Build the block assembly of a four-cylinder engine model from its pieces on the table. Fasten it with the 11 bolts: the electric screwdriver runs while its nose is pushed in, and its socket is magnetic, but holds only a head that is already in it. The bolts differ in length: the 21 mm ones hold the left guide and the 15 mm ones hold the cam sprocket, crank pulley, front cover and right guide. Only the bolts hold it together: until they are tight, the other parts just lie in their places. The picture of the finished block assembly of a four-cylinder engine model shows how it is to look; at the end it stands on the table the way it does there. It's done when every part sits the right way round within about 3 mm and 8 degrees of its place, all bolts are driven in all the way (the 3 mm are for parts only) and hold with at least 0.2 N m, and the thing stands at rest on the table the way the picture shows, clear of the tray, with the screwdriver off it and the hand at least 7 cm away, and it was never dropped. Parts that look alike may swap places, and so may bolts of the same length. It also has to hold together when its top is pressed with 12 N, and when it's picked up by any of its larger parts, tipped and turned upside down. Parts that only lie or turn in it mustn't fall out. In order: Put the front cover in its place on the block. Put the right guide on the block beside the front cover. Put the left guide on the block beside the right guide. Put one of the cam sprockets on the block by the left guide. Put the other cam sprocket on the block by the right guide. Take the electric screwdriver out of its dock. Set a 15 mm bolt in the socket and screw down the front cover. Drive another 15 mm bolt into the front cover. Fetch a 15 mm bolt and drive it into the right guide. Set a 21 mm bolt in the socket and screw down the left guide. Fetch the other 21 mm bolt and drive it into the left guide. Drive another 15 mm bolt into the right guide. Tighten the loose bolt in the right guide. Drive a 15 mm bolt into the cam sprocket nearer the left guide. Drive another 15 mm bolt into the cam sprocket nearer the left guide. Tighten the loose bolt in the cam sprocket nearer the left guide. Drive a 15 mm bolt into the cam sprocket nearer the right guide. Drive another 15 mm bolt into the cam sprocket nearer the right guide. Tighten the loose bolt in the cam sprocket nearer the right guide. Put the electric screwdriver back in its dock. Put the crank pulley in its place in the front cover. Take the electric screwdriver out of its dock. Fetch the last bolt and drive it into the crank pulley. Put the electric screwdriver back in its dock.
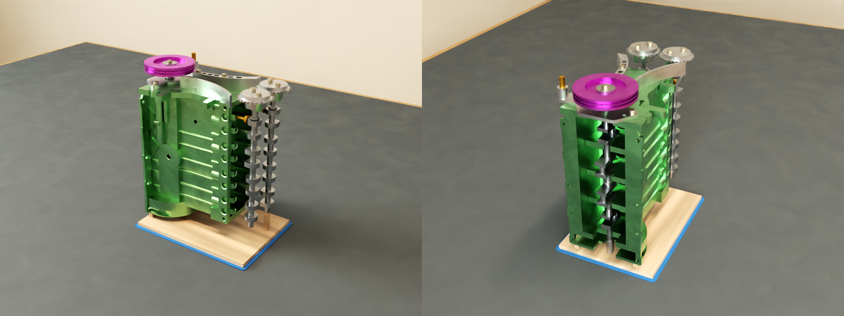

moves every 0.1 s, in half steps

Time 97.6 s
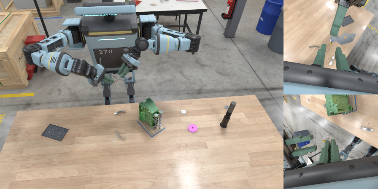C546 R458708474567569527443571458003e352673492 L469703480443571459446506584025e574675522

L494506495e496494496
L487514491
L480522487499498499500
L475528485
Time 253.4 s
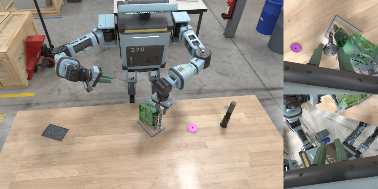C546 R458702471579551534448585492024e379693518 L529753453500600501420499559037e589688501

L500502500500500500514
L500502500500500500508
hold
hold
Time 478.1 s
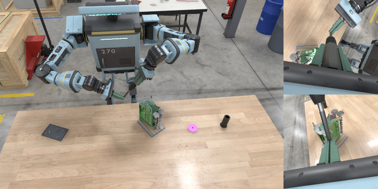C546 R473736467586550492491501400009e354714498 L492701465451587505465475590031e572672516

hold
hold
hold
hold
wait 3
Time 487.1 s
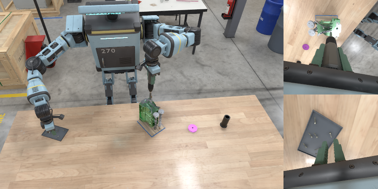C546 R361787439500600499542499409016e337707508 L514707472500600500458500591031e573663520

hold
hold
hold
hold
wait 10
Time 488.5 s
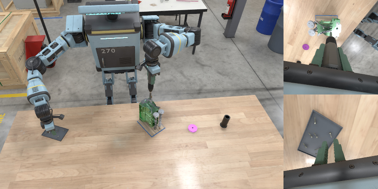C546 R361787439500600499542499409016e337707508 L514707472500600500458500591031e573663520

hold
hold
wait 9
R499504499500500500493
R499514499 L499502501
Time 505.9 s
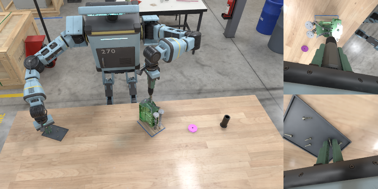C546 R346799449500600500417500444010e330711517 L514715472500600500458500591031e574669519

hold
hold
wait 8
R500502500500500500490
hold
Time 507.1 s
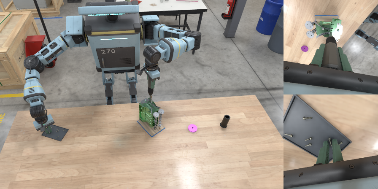C546 R346799449500600500417500444010e330711517 L514715472500600500458500591031e574669519

hold
hold
hold
hold
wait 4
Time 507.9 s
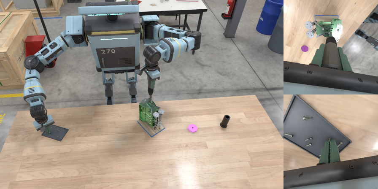C546 R346799449500600500417500444002e330711517 L514715472500600500458500591031e574669519

hold
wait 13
R500500497
R501494499
R503486500499498499500
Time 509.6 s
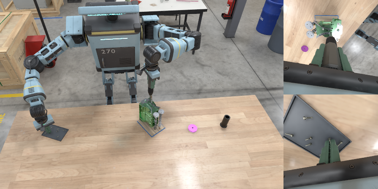C546 R346799449500600500417500444002e330710517 L514715472500600500458500591031e574669519

R510472501
R521462503497496494500
R543458504495490490500
R564460507494486486500
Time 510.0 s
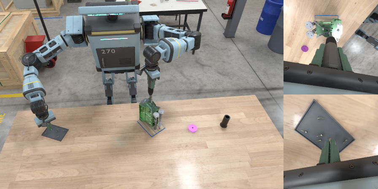C546 R353790450505600497421502439002e326707519 L514715472501600500458500591031e574669519

R582462508491484483500
R590464509489482479500
R594464510489480479500
R594464513489480479500
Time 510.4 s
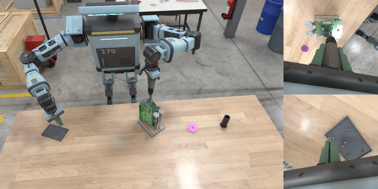C546 R372782453520598490431507428002e324706522 L514715472500600500458500591031e574669519

R595462515488480478500e497492500
R594462513488480478500
R594462513489482479500
R594462516489482479500
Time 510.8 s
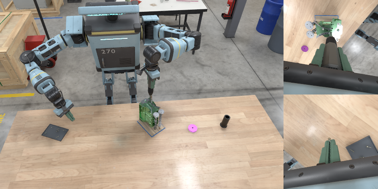C546 R392773456536592486443510418002e324705521 L514715472500600500458500591031e574669519

R593460515489480479500
R593462515489480479500
R593462515489480479500
R590464515489480479500
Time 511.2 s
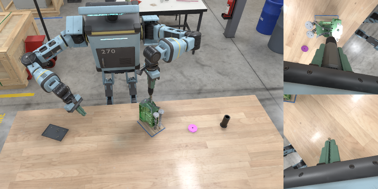C546 R412765459552584485458510410002e326707519 L514715472500600500458500591031e574669519

R593462515488480478500e519506479
R595460515488480478500
R594460516489480479500
R593462518489480479500
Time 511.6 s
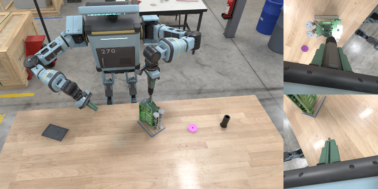C546 R430757463565575487471508405002e332709514 L514715472500600500458500591031e574669519

R593462518488482478500
R588462516489482479500
R577464514489482482500
R563470509490486485500
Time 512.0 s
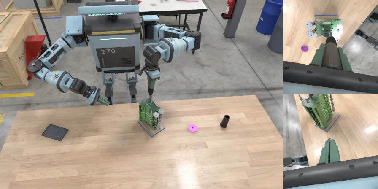C546 R449749466577563491486503401002e339713508 L514715472500600500458500591031e574669519

R546480507494490489500e522504482
R530488503498494493500
R514494499498498496500
hold
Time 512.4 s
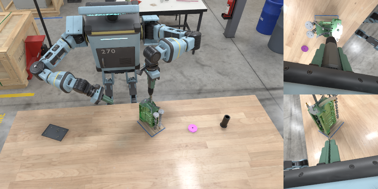C546 R456746467581558493491501400002e342714506 L514715472500600500458500591031e574669519

hold
hold
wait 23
R506500500 L500510500
R513500501 L500506500
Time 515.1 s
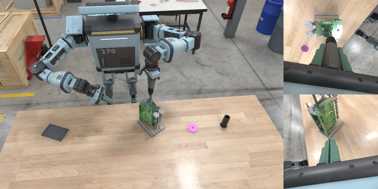C546 R456746467581558492491500400002e342714506 L514715472501600500458500591031e574669519

R526498502 L500498500
R538494500 L500488500
R547490502 L494478500502500504500
R548484504 L486462498502500510500
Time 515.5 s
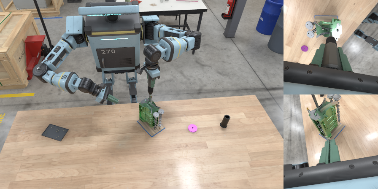C546 R465744468581558493491500400002e348715502 L513711472498600501458499591031e574668519

R540480504 L464454491501500523500
R526484502 L446462485503500538500
R514488499 L430472479505500548500
R508490500 L425478475505500554500
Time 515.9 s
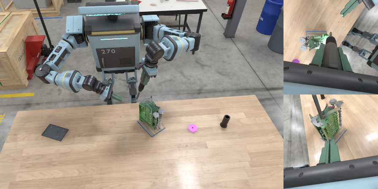C546 R470741468581558492490500400002e353714498 L503704469474597503460487591031e573670517

L437484480503500547500
L456490489503498532500e500518497
L474494495501500517500
hold
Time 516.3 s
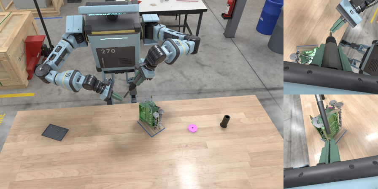C546 R470740468581558492491500400002e353713498 L492702466451587504465476590031e572674516

L500502500501500501500
R500498500
L500498500
hold
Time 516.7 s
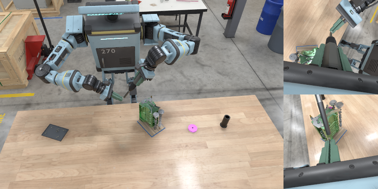C546 R470740468581558493491500400002e353713498 L492702466451587505465475590031e572674516

hold
hold
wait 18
R501500499
R507496498
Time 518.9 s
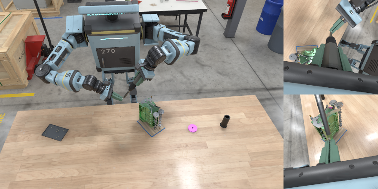C546 R470740468581558493491500400002e353713498 L492702466451587505465475590031e572674516

R513492498
R510490498
R506490500
R499492501
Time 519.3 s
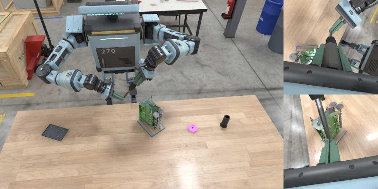C546 R472738467581558493490501400002e355713497 L492702466451587505465475590031e572674516

R496494502
R500498497
R506500497
R503498503 L501500501500500500500
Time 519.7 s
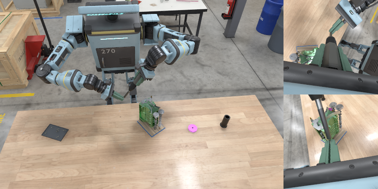C546 R472738467581558493491501400002e355713497 L492702466451587504464475590031e572674516

R497496506
R496496502
R498496496
hold
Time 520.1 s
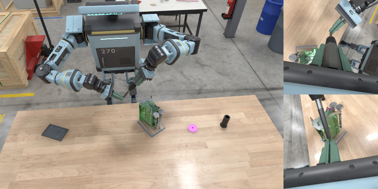C546 R472738467581558493491500400002e355712497 L492702466450586504465475590031e573675516

R504496501
R507492501
R508488500
R506488500 L497502500
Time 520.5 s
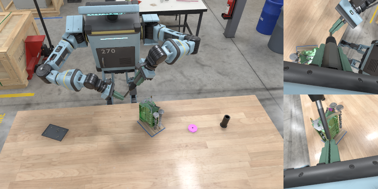C546 R473737467580559493490501400002e356712496 L493701466450587504464475590031e573674516

R504488498500500494500
R507488498498500485500
R508488500498500479500
R506488500498500485500
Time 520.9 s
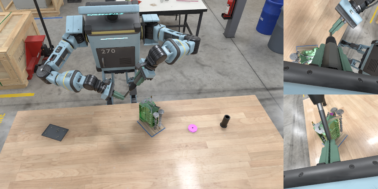C546 R473736467585552492491501400002e355714498 L493701465450587504464475590031e573674516

R504490498
hold
R503496500500500497500
R499502501
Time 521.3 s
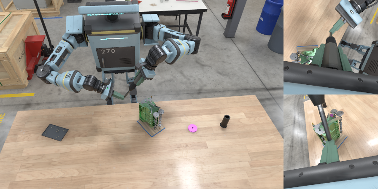C546 R473736467586551492491500400000e354715498 L493701466450587504464475590030e573674516

R497506503
R497504500
R499500501500500497500
hold
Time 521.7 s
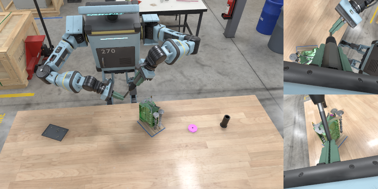C546 R473737467586550492491500400002e354716499 L492702466450587504464475590031e572674516

hold
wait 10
R501500499500500500514
hold
R501500501
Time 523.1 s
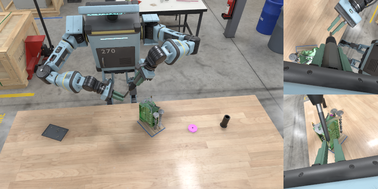C546 R473737467586550492491500400016e354716499 L492702466451587505465475590031e572674516

hold
hold
hold
hold
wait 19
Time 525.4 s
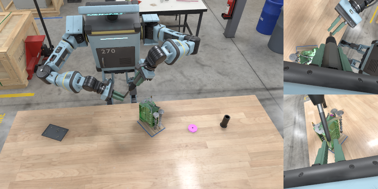C546 R473737467586550492491500400016e354716499 L492702466450587505465475590031e572674516

R496498502 L507498501500500497500
R492494503 L516496501500500492500
R480492501501502501500 L534494499498500482500
R465494497503504503500 L554492498497500470500
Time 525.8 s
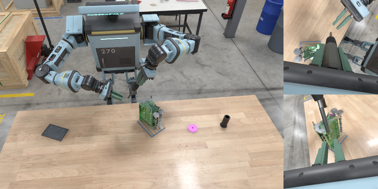C546 R470736467586551492490501401016e352715500 L498702466460591504462480590031e572673516

R446502494507510504500e457482517 L572492499496500461500
R432514491512518508500 L582492500495500455500
R419526488516526512500 L579496500495500455500e499468510
R412536484519532515500 L567504502496500463500
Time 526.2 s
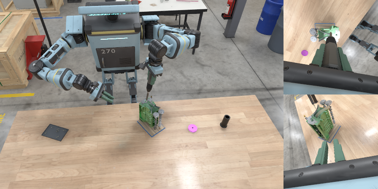C546 R454739465580557484474509404016e342711505 L514701465491600501458495591031e572666518

R407544482522534515500 L545516501498500476500
R403548481522534515500 L526524502499500486500
R403540481519534515500 L510518501
R400542484520534516500 L504514501
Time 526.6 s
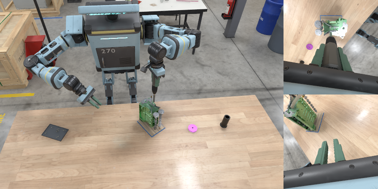C546 R433749461568569475449519416016e332709514 L519706466500600500458500591031e573666519

R400542484522534515500 L501508501
R400540484522534515500
R399542486520534516500
R400542484520534516500 L500496500501500499500
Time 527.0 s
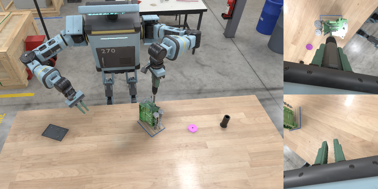C546 R414757458554579471430524433016e325706522 L519707466500600500458500591031e574667519

R402540485520534516500e481484518
R402542485523534516500 Le500494500
R405542485522534515500
R403540487520534516500
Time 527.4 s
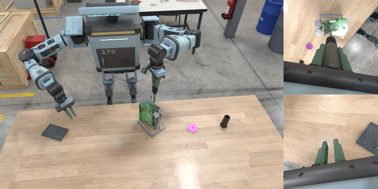C546 R393766455537589473413524458016e321704525 L519707466500600501458499591031e573666519

R403542490520532516500
R405542491520534516500
R405542491520534516500
R406542490520534516500
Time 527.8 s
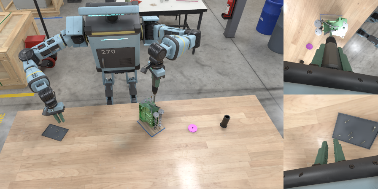C546 R372775452521596480403518484016e321704526 L519706466500600501458500591031e573666519

R405542488520534516500e511500485
R405538488522534515500
R409532487519532515500
R415534492518528513500 L500502500500500500500
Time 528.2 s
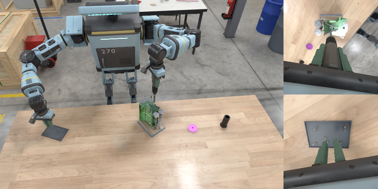C546 R350785450505600494401506514016e323705523 L519707466500600501458499591031e573666519

R433524493515522511500
R456514495509516508500
R479506497503508506500
hold
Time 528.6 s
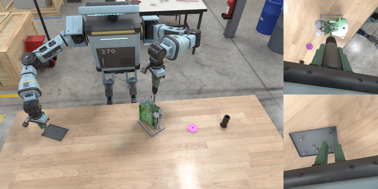C546 R341787449500600500403500524016e326707520 L519707466500600500458500591031e573666519

hold
hold
hold
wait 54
R500502500500500500494
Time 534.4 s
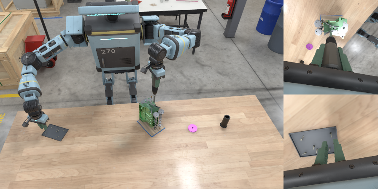C546 R341787449500600500403500524016e326707520 L519707466500600500458500591031e573666519

R499508501 L499500501
R497516503 L499504501
R497528503 L500508500
R500534503 L501510501
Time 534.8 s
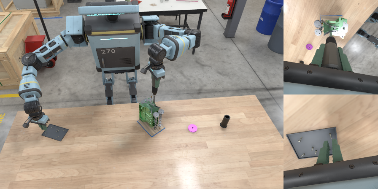C546 R341791449500600500403500524010e327708520 L519708466500600500458500591031e574666519

R500536503 L501508501
R500530503
R500524503 L500502500
R500516500
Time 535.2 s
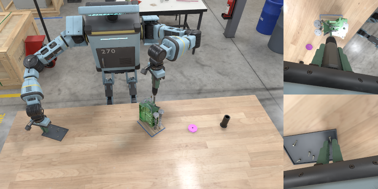C546 R341797449500600500403500524010e328711519 L519709466500600500458500591031e574667519

R499510499
R499506499
hold
hold
